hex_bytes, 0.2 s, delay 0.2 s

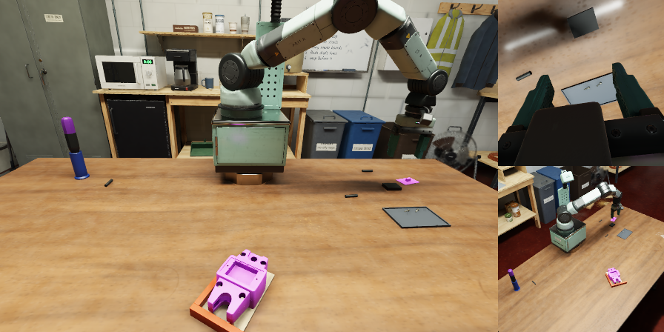R 518 275 753, 0 100 1, 99 0 -12, 76. Camera 1187, 1 41 91, 100 -3 0

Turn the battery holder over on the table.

8328379937F87F974C309
